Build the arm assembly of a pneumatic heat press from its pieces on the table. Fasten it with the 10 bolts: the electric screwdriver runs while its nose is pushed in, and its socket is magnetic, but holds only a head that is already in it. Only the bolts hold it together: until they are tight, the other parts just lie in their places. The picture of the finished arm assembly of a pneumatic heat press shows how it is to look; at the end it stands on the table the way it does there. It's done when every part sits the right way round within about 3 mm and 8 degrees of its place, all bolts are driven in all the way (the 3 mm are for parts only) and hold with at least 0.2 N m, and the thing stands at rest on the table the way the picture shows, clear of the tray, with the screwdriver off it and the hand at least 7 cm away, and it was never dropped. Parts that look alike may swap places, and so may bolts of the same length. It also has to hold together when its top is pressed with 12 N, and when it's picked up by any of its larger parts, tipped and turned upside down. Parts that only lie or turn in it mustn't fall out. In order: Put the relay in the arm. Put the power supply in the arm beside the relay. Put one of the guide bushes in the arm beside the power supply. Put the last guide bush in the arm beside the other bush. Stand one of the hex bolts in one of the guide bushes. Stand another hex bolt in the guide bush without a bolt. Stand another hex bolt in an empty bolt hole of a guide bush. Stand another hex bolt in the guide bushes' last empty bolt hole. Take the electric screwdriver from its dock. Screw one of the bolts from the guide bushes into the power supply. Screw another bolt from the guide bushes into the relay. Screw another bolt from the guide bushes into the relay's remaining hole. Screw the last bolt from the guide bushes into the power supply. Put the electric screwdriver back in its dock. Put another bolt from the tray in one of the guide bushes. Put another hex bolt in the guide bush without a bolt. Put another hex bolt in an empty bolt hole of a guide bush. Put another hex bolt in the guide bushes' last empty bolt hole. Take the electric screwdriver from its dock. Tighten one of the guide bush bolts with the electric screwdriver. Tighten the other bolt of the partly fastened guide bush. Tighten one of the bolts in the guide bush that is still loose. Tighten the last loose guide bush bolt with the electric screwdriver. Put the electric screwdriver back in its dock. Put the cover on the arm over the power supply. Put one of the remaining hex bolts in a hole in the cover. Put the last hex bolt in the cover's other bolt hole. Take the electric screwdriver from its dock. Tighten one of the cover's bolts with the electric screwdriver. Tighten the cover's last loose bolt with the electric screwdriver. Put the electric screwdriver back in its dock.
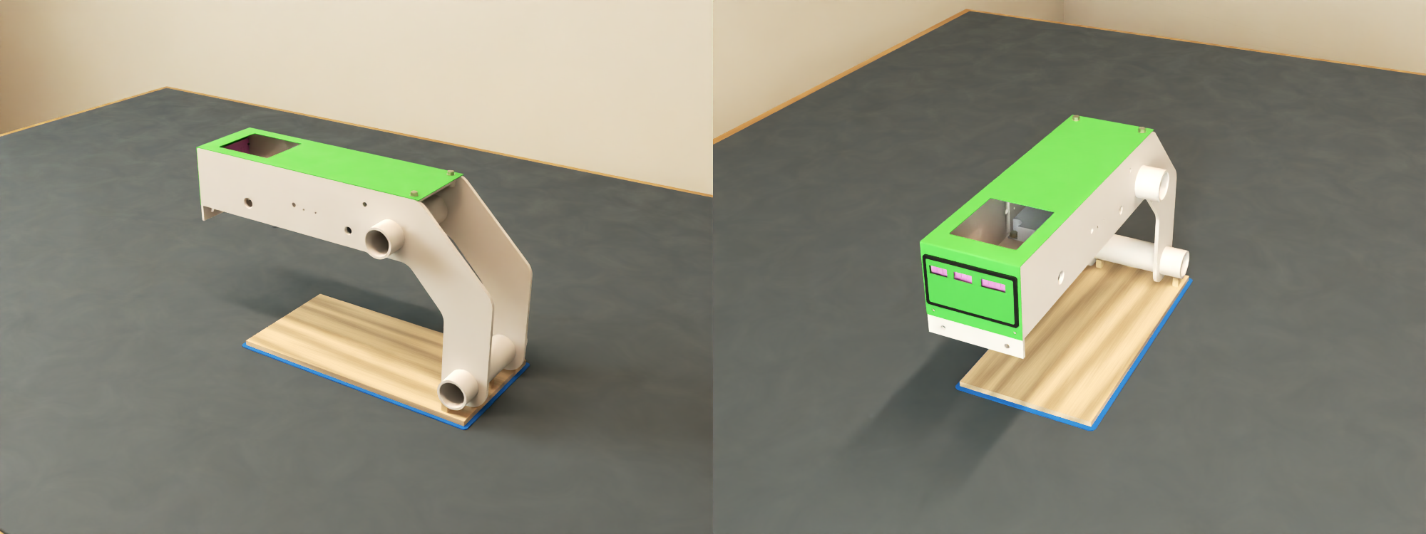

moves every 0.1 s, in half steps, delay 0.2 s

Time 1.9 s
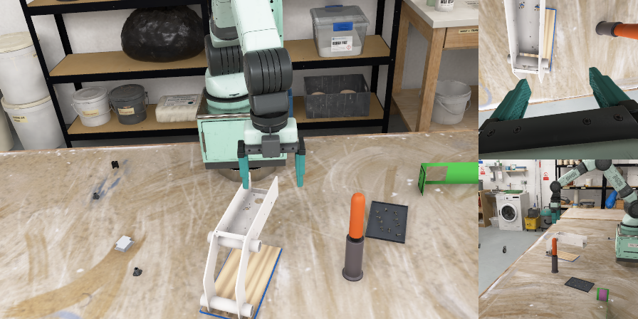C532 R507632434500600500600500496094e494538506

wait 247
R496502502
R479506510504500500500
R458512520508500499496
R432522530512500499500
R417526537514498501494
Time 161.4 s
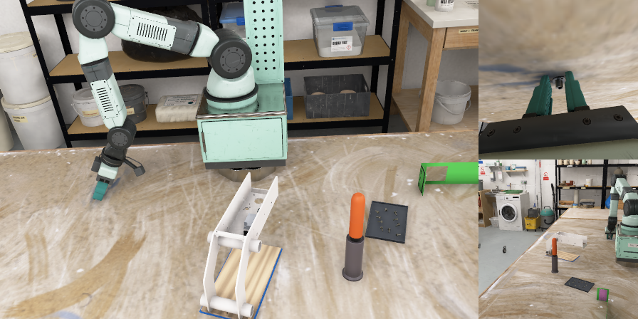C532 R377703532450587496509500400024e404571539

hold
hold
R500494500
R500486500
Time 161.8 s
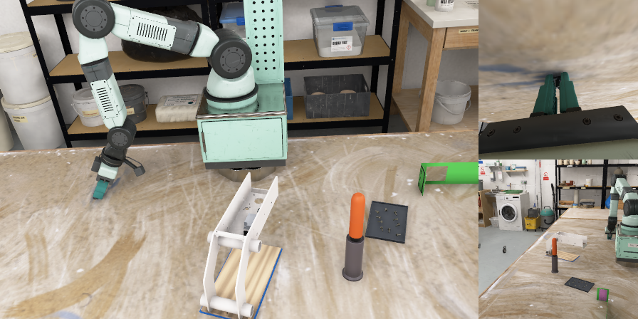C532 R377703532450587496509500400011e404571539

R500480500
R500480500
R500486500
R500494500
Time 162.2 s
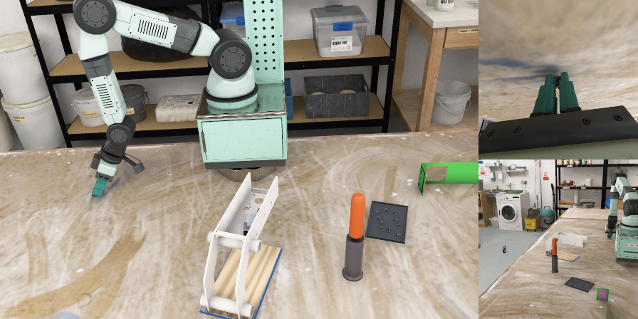C532 R377699532450587496509500400011e406567540

hold
hold
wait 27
R509500493501508486500
R521500486501520466500
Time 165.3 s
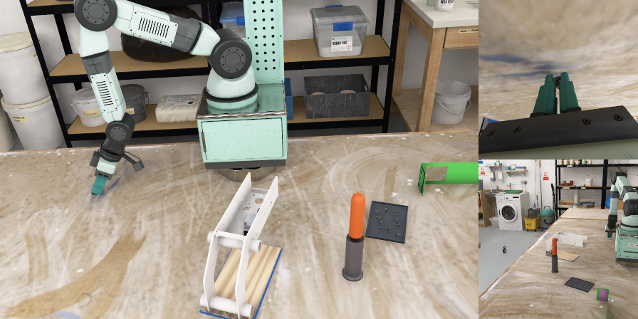C532 R377699532450587496509500400011e406566540

R530496479500530452500
R538494473497534446500
R539490466493534444500
R539486464489534445500
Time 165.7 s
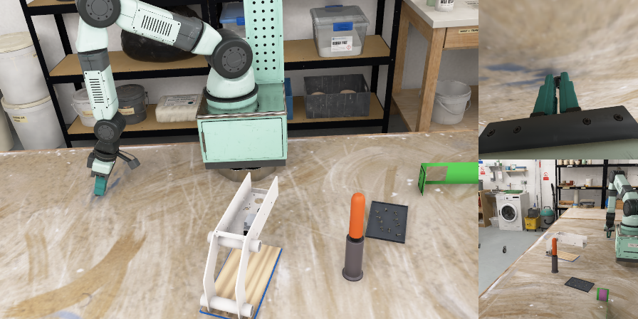C532 R381698529474597502493500400011e413561530

R539484466485534445500
R539484464483534445500
R537484465479534448500
R535482465476534450500
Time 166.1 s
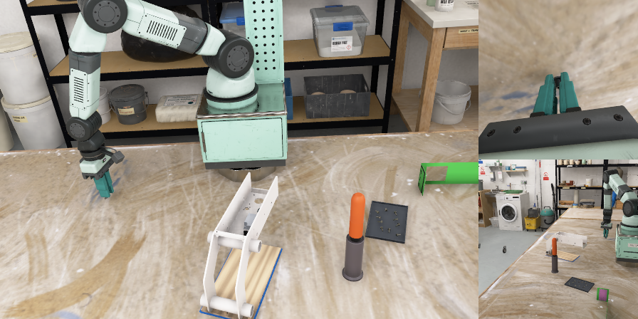C532 R390695521514599494467499405011e415564524

R535484463471534448500
R533486463470532450500
R529488463466534453500
R527492466464536457500
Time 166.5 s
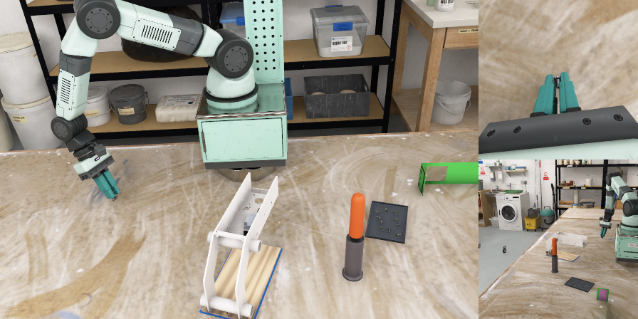C532 R397692513545585470445500416011e407570533

R521502468462534459500
R516514473458534461500
R510528481467526471500
R505540490479516484500
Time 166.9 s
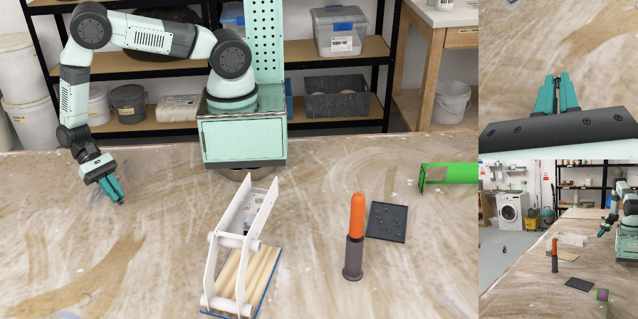C532 R402691506556556439426500433011e397584547

R501534494492508495500
R500526500498504498500
R500514500
R500510500
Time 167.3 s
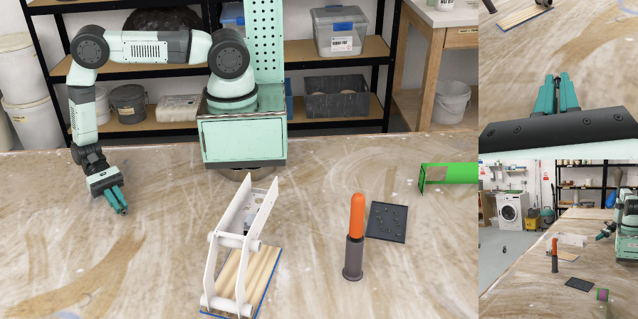C532 R403697503554541426419500441011e394596552

R500504500
hold
hold
hold
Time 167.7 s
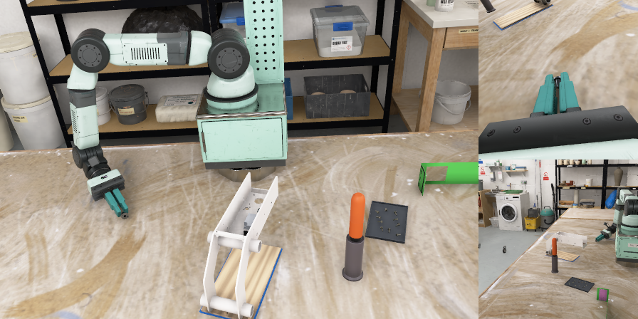C532 R403699503554541426419500441011e394597552

hold
R500502500
R500506500
R500508500
R502508502
R502506502
R500504500
